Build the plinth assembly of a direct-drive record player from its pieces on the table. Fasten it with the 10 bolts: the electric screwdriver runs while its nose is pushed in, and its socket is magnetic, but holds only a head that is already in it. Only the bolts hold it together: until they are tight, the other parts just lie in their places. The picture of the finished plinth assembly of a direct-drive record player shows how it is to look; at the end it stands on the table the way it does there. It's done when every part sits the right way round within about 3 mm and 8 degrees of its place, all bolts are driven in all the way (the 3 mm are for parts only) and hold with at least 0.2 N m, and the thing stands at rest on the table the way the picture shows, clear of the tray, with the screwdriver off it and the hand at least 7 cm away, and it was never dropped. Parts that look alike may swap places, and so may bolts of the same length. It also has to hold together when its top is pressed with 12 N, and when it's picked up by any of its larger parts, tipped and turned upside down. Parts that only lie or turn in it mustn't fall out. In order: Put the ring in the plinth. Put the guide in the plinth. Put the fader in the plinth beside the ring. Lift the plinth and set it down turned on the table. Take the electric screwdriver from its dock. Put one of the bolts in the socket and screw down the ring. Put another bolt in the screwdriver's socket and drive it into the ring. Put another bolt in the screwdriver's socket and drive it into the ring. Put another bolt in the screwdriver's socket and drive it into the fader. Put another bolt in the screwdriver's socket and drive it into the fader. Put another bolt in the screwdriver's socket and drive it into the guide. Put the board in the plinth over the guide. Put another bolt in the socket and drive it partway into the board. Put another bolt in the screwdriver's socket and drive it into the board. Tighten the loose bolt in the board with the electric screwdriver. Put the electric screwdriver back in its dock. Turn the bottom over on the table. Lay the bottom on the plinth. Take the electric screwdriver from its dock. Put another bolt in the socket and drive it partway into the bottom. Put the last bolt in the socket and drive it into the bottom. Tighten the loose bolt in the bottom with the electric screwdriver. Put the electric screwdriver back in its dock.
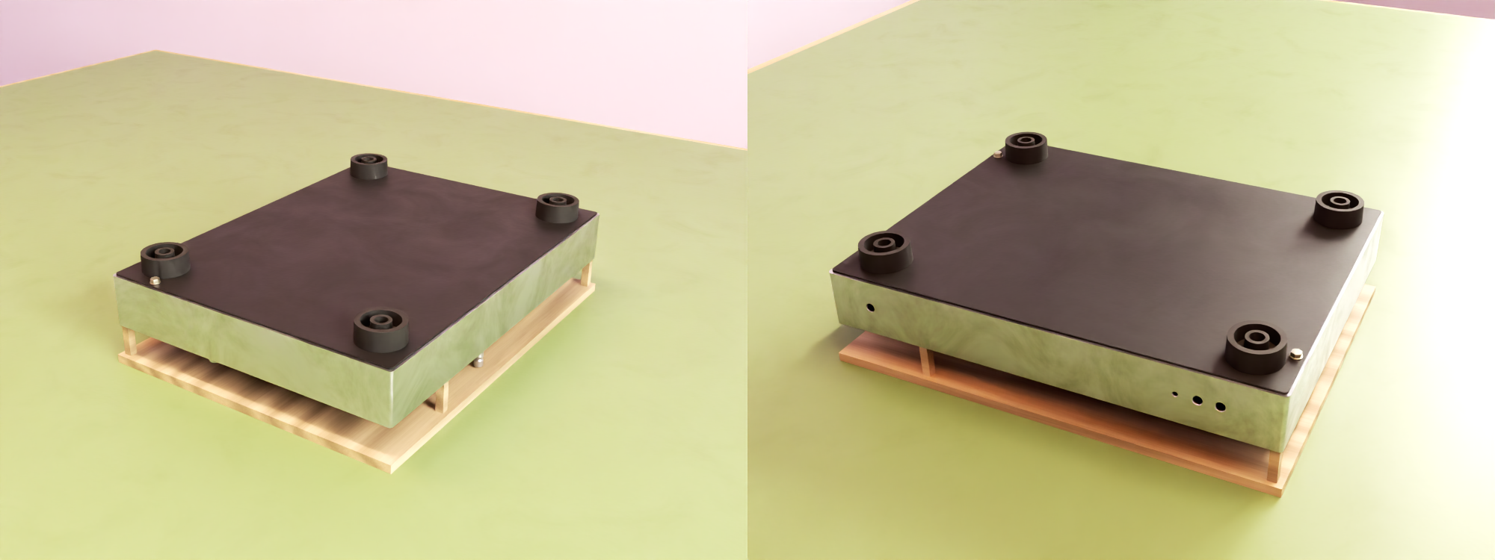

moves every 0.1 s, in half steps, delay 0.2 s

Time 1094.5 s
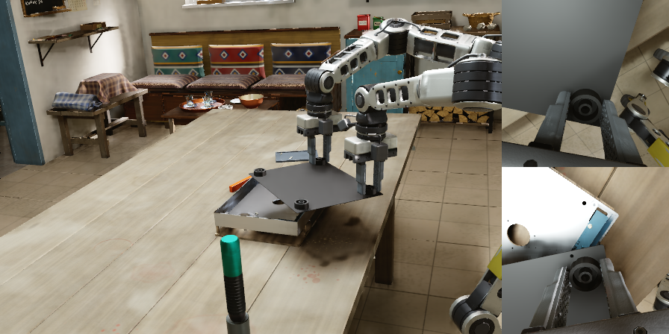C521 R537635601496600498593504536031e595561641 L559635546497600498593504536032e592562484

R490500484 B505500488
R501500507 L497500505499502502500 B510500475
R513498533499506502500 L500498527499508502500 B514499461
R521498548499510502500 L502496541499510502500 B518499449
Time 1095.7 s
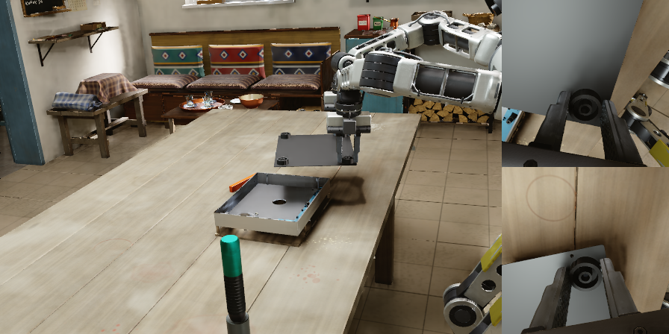C521 R562635662496600500599504488031e632561670 L555635602497600500599503487032e562564529

R474496481502494501500 L487496476501494503500 B515499458
R463496476502492501500 L481496471501492503500 B511500471
R457496470502490501500 L476498466501490503500 B505500484
R452496466502490501500 L474496461501490503500
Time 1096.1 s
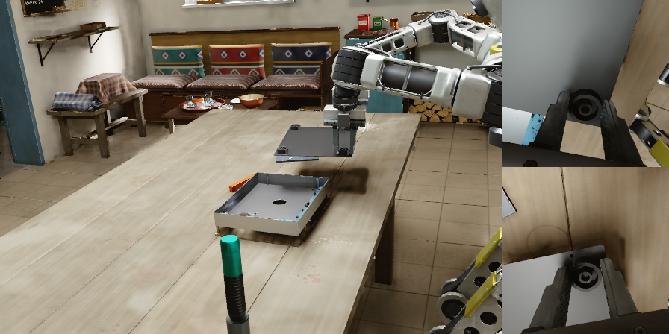C521 R569635675496600500597504476031e641561675 L555635617497600500597503476032e551563546

R457496470501490503500 L477496465501490503500
R468496478501492503500e468494487 L485496475501492503500
R483498490 L491498487
hold
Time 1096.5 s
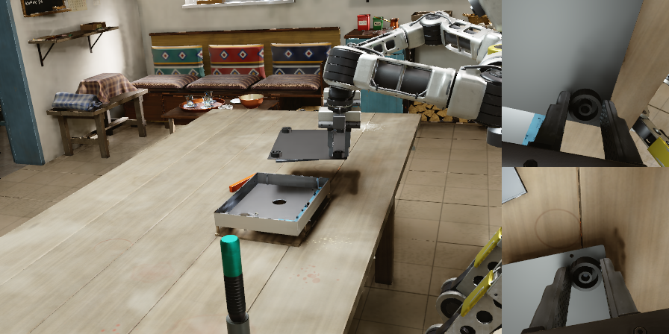C521 R560635670497600500598503483031e632561672 L550635611496600501598504483032e545561541

R500498500
hold
hold
hold
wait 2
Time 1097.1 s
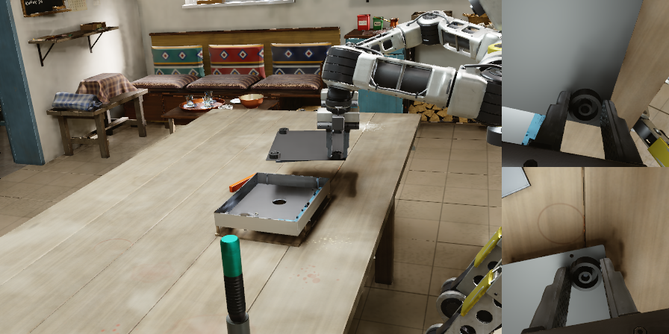C521 R560635669497600500599503483031e631561671 L550635610496600501598504483032e545561541

hold
hold
R500498500
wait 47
R494498488 L494498488
R489500472501504503500 L484500473501504503500
R481502453502506501500 L471504455502506501500
R476506440500508500500 L460506441500508500500
R472508429499508502500e458498476 L455508432500508500500
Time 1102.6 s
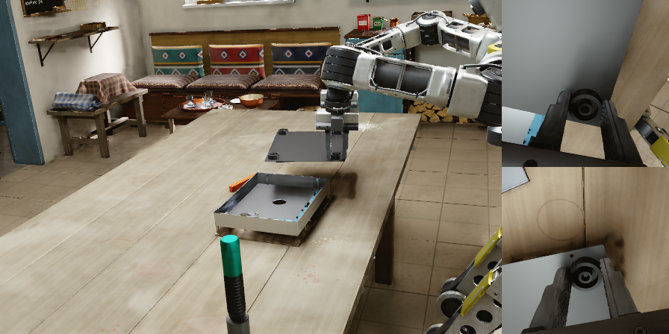C521 R559636667496600500598504482031e630561671 L548635608496600501598504482032e543561538

R471508426501508503500 L454508429499508502500
R469506425501508503500 L454506429499508502500
R469506425501508503500 L452508428499508502500e487498434
R470508424501508503500 L454510429500508500500
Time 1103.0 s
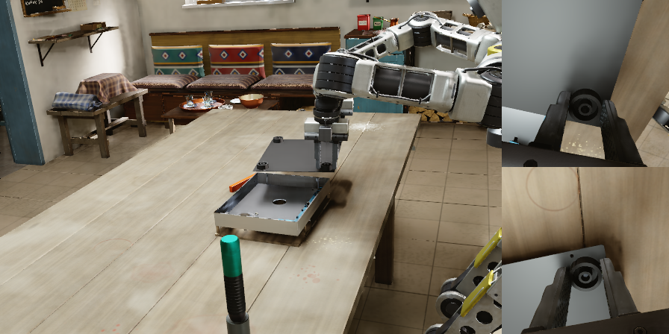C521 R552638650498600501597502475031e619561664 L537638592497600502597504475032e537562520

R470508424501508503500 L454510429500508500500
R468508423499508502500 L453510431497508501500
R468506423501508503500e455504451 L451506432497506501500
R468506423500508504500 L451506432499508502500e503504444
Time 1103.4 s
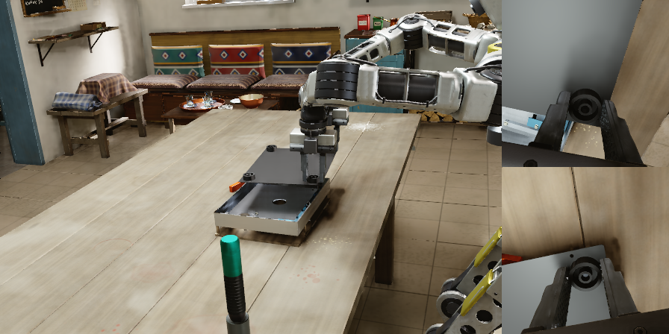C521 R545640634499600501595502469031e609562656 L527640576498600502595503469032e536563506

R468504423500508504500 L452508433502508501500
R472504433500506504500 L459510442502506501500
R480510446499504502500 L468512456500504500500
R488514465 L477512474
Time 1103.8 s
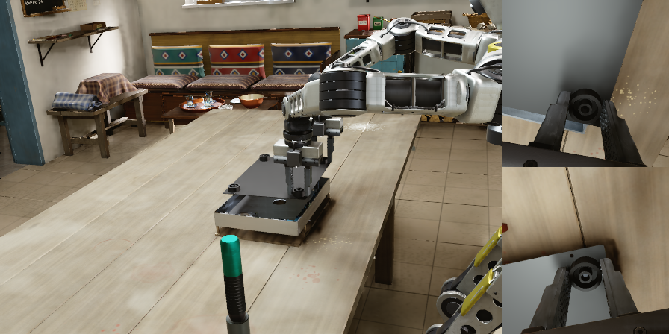C521 R539642617499600501593502463031e600563645 L516642561498600501593503462032e537565494

R495522482500500504500 L490518489501500503500
R498522495 L497520496
R501518498 L500516500
R500510500
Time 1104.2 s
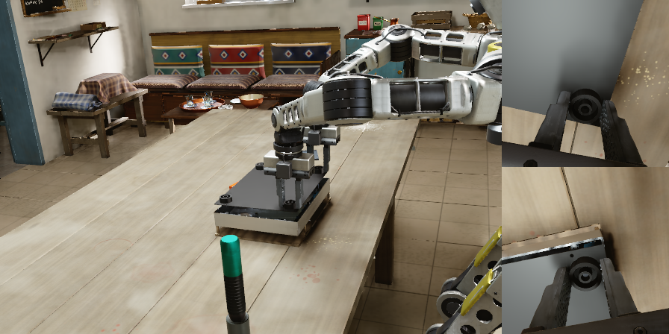C521 R536646611498600501592502461031e598566642 L512646556498600501592502460032e537567491

R502502501 L501500503
R502498501502500501500
hold
hold
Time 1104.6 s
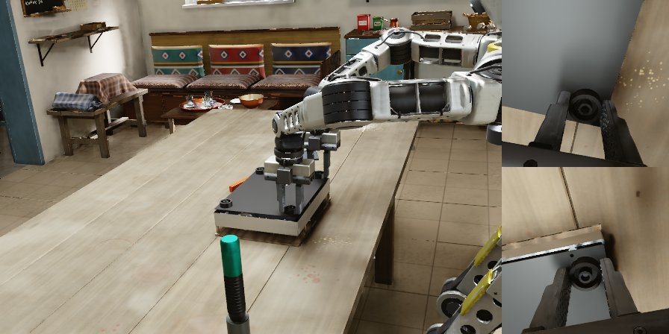C521 R536648611498600501592502461031e598568642 L513649556498600501592503460032e537568492

hold
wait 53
R500502500 L500500500
R500508500500498504500 L500506500501498503500
R500512500 L500510500
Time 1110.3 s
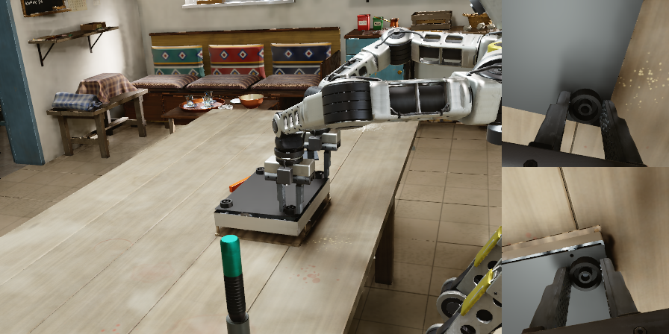C521 R536648611498600501592502461031e598568641 L513649556498600501592502460032e537568492

R500510500 L500510500501498503500
R498506499
L500500500
hold
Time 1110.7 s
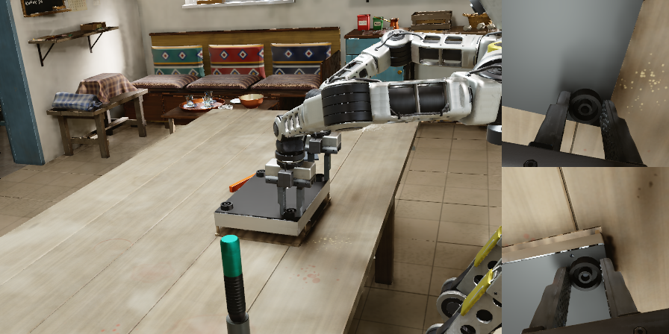C521 R536651611497600501592503461031e598569642 L513651556497600501592503461032e537569492

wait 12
R500500500
hold
hold
hold
hold
hold
hold
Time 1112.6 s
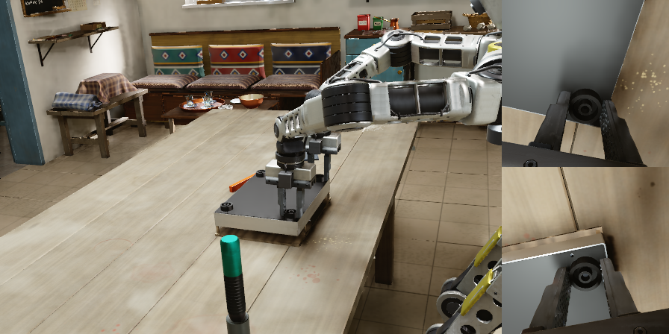C521 R536651611497600501592503461031e598569642 L513651556497600501592503461032e537569492

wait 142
R500502500500500500515 L499500502503500499515
hold
hold
L501500498
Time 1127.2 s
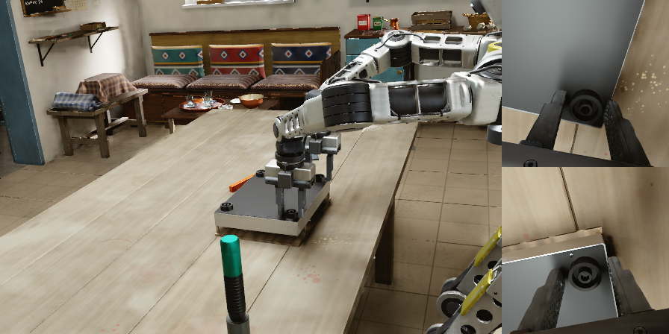C521 R536651611498600501592503461046e597569641 L513651556497600502592503461047e537569492

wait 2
R500494500 L500496500
R500480500e501482498 L501480498e503484499
R500462500 L501462498
R498444499 L501444498
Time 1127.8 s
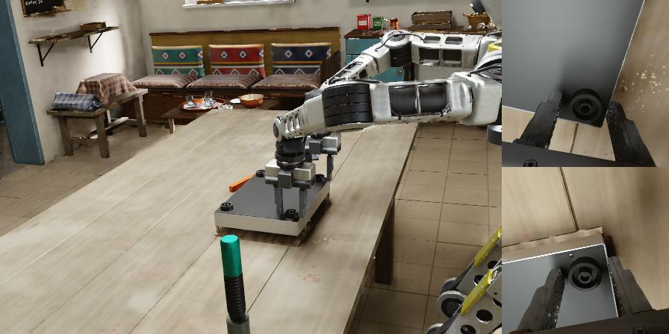C521 R536651611497600501592503461046e598569642 L513651556497600502592503461047e537569492

R498432499 L501434498
R500432500 L501432498
R500440500 L500442500
R500460500e505474498 L499460502
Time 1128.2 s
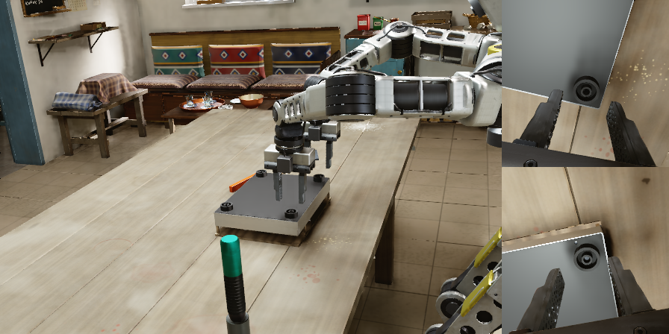C521 R536640611497600501592503461046e599563642 L513640555497600502592504461047e538564489

R502480501 L500480500
hold
hold
hold
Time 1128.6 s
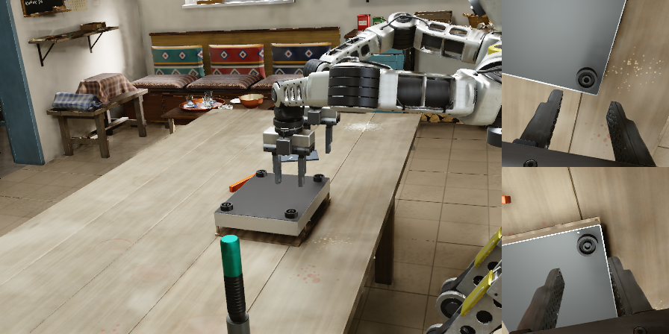C521 R536630611497600501592503461046e600557642 L513630555497600502592503461047e539560488

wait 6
B501500501
R495500496 L498500495 B508500509
R490500484500496500500 L499500479500496500500 B522500524
R481502466501490498500 L498502459500490500500 B537501540
R475504455501488498500 L499504446500488500500 B549503552
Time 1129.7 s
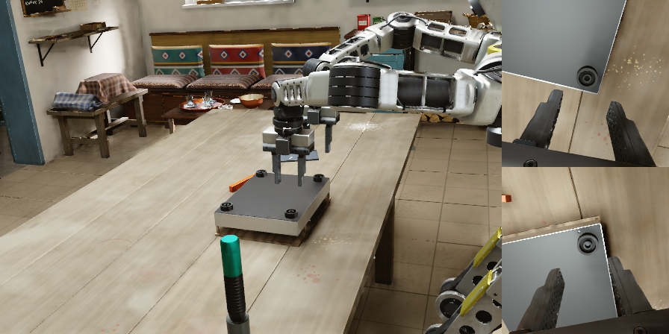C521 R533630609497600501593503463046e593558641 L511630553497600502593504463047e538560485

R481502453500490500500 L504502446500488500500 B556503560
R489500463500492500500 L506500461498490499500 B557503562
R495500482500494500500 L504500482 B552503557
R500500500499500502500 L502500501500500500500 B544502548
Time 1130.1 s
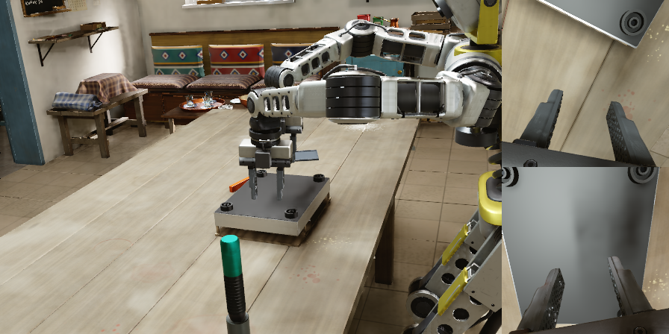C521 R506630592497600500599503483046e564560634 L496630532496600501599504483047e536561471

R505498518499504502500 L496498518500506500500 B532501535
R507498537500510500500e506486529 L489498537500510500500 B516501518
R507498550500512500500 L485498550500512500500
R510498549499512502500 L486498551500512500500
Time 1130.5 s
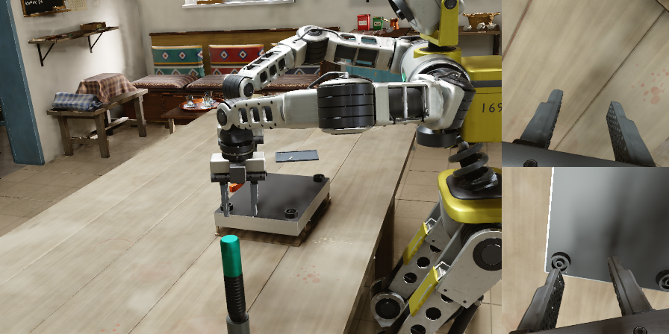C521 R482631578497600500600503499046e533559630 L482631518497600500600503498047e529561465

R507498537499508502500 L488498539500508500500
R502500519500504500500 L492500521
R501500507
hold
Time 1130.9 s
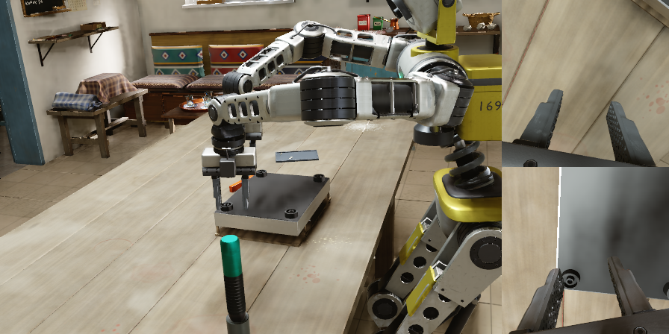C521 R484630587497600500600503492046e535558636 L479630527497600500600503492047e525560471

hold
hold
L500500500
hold
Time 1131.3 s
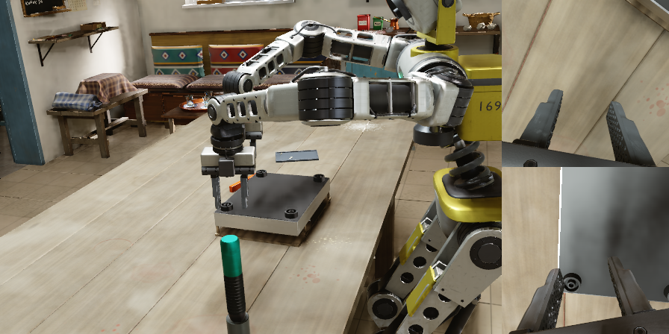C521 R484630588497600500600503492046e535558637 L479630527497600501600503491047e524560471

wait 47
R498502513500504500500 L501494489500498500500
R493504532500508500500 L504484473500492500500
R491504556500516500493 L505470453500486500500
R487502578498522499500 L503458435500480500500
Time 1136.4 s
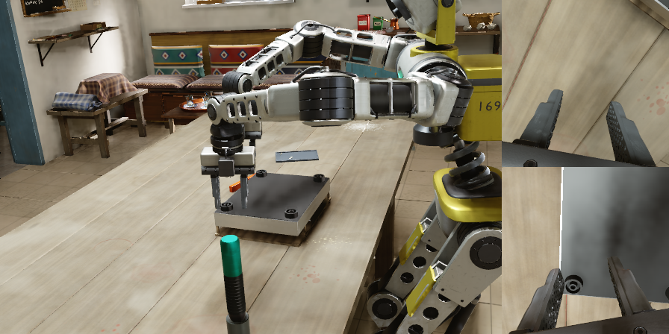C521 R483631591497600500599503489046e536558639 L479629525497600501600503494047e526560469

R484504592497526501495e519500553 L502454423501476498500
R484508599499528502500 L502456417499474497500
R485508600500528500495 L504460413499474497500
R488510599498528499500 L504462413498474499500
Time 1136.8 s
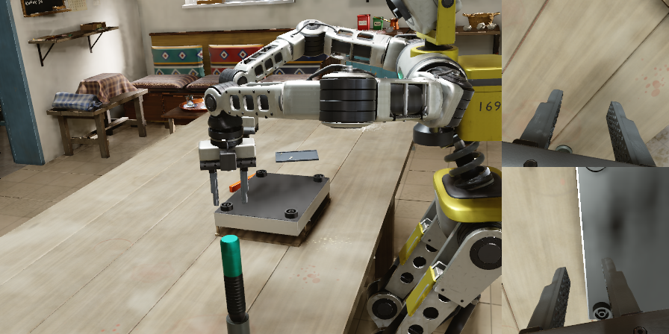C521 R480632610496600500595503470034e539559650 L480619509497600500599503511047e534559460

R495510598498528499495e524504547 L504464413498474499500e541498466
R501512598499530502500 L505466411501472498500
R509516597499530502495 L506468410501472498500
R516522596498530499500e533508547 L507468408498472499500
